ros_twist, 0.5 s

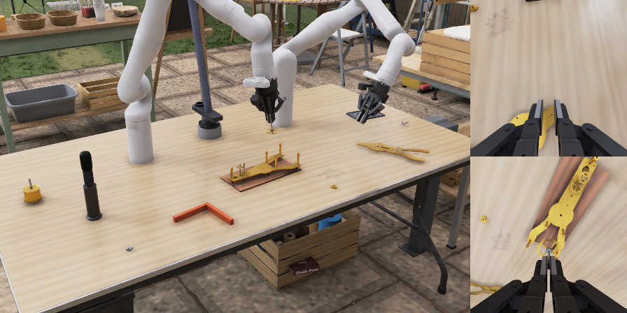R 416 13 224, 0 17 -98, -87 -49 -9, 3. L 416 457 125, -4 -52 -85, -100 8 0, 14. Camera 1775 -952 876, -77 47 -44, 52 85 -1

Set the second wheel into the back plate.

right_twist: {linear: {x: -0.019, y: -0.093, z: -0.163}, angular: {x: -0.28, y: 0.00, z: 0.12}}
right_gripper: {position: 0.000}
left_twist: {linear: {x: -0.040, y: 0.215, z: -0.033}, angular: {x: 0.35, y: -0.03, z: 0.10}}
left_gripper: {position: 0.014}
